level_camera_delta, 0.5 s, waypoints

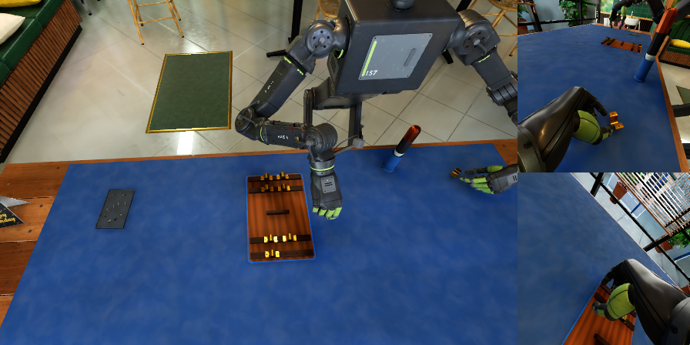R 178 691 313, 0 100 0, 22 0 -98, 23, tips 16 20 124, 15 74 126, 7 43 74, -10 40 66, -21 39 59. L 714 790 476, -44 74 51, 76 0 65, 10, tips 15 -29 124, 15 -65 126, 7 -43 75, -10 -40 66, -22 -39 59. Base. Camera 824, -2 85 53, 100 2 0

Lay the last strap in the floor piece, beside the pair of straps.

R500500500500500500499t500500500i500500500m500500500r500500500l501500499 L496513505500500500501t500500500i500500500m500500500r500500500l500500500 B500500500
